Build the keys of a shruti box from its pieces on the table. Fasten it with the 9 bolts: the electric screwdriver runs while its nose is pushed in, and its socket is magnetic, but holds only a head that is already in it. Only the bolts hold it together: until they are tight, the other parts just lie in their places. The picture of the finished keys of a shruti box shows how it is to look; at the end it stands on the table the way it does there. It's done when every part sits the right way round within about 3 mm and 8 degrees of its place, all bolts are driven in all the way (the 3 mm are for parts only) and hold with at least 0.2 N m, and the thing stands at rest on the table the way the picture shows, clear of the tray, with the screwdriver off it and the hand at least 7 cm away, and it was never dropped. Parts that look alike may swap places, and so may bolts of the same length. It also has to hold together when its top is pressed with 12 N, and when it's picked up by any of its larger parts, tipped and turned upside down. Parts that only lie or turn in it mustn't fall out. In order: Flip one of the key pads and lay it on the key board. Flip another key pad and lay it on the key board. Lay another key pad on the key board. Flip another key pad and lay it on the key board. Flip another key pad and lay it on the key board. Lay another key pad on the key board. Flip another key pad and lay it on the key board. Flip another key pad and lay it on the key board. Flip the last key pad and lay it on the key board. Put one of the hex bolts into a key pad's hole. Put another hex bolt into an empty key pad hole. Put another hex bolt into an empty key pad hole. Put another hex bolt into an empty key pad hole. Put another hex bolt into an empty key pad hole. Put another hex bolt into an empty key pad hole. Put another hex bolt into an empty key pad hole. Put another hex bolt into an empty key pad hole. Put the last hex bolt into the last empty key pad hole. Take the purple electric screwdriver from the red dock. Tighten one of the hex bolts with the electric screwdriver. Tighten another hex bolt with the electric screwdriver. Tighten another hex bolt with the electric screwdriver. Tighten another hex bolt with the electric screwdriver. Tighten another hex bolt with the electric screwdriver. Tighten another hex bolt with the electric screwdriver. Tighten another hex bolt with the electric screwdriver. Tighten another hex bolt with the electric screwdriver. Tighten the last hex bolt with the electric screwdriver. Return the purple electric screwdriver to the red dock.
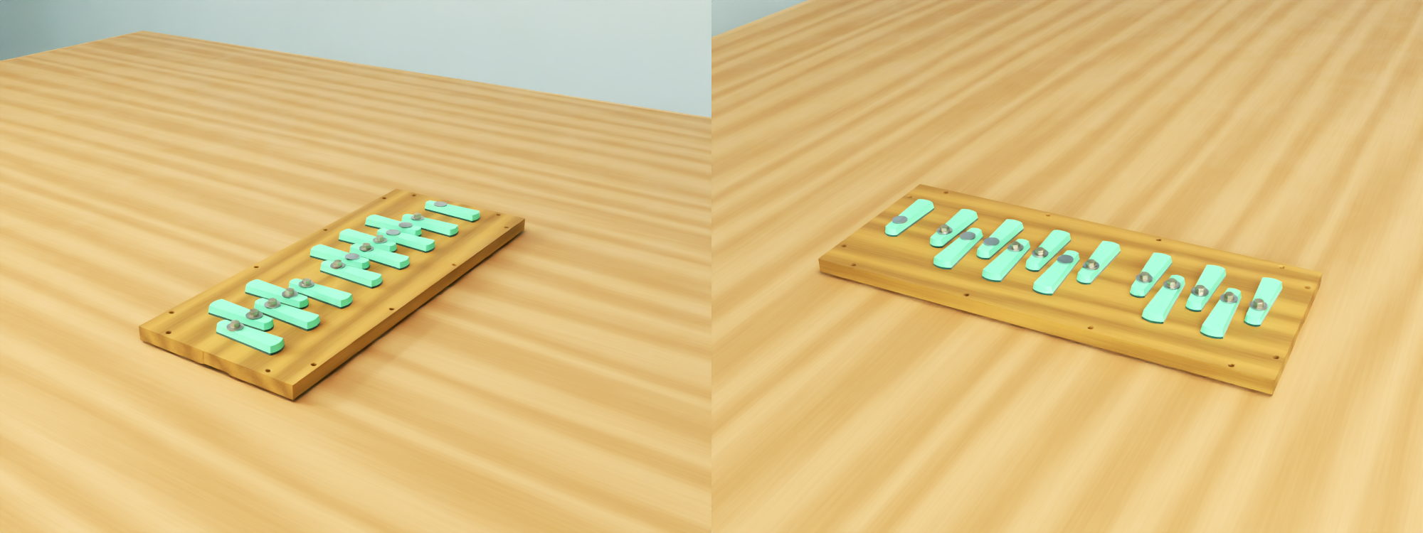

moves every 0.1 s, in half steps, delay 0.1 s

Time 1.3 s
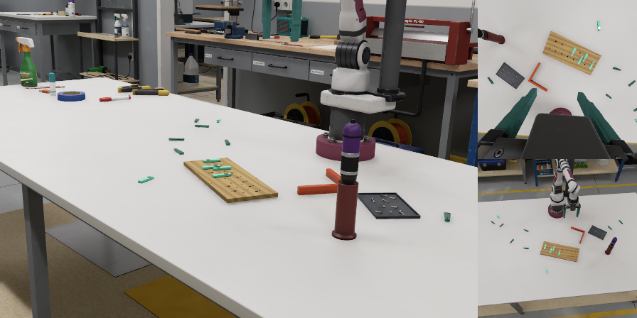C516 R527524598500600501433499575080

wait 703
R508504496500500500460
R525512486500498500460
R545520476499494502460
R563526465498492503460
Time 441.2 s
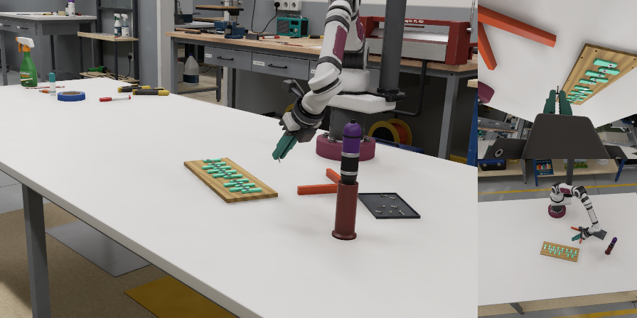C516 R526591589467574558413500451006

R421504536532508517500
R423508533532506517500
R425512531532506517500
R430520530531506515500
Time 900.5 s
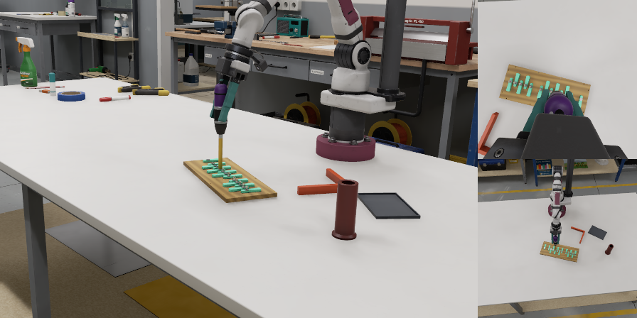C516 R491574604471594483447500585032

hold
hold
hold
hold
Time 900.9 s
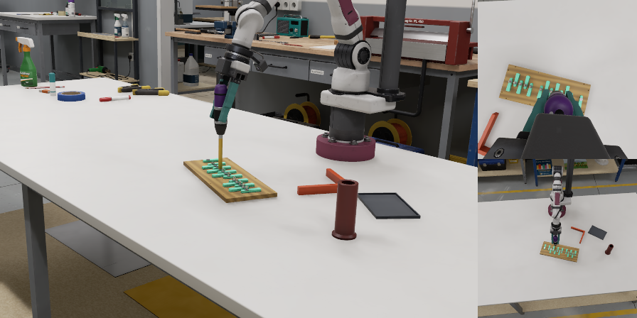C516 R491574604471594483447500585032

hold
R502508501
hold
hold
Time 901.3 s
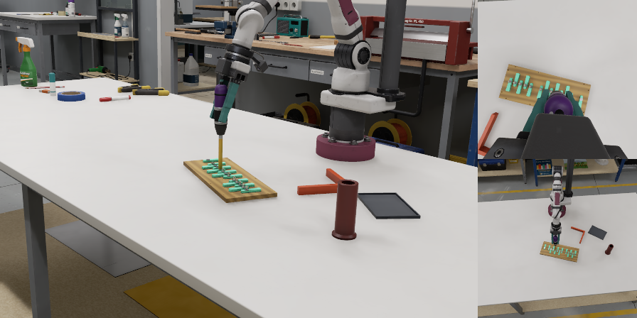C516 R491574604471594482447500585032

R500508500
hold
hold
hold
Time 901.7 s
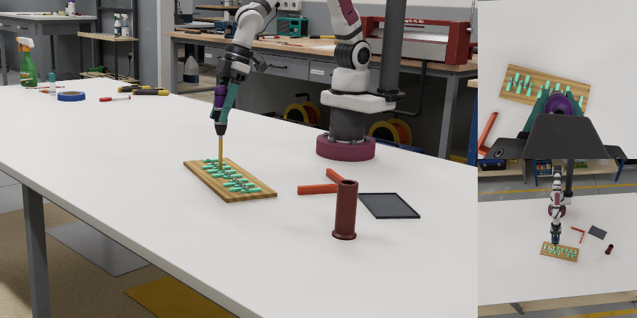C516 R491574604471594482447500585032

R502508501
hold
hold
hold
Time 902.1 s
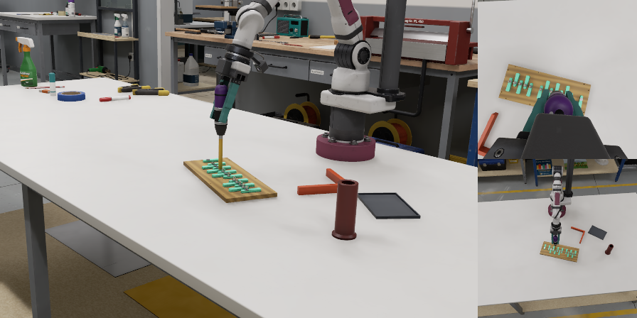C516 R491574604471594482447500585032

hold
hold
R500502500
R500496500
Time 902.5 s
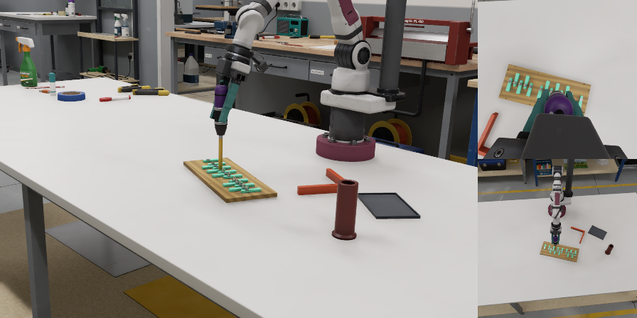C516 R491574604471594482447500585032

R500496500
R500498500
R502498497504500501500
R505496494508500503500
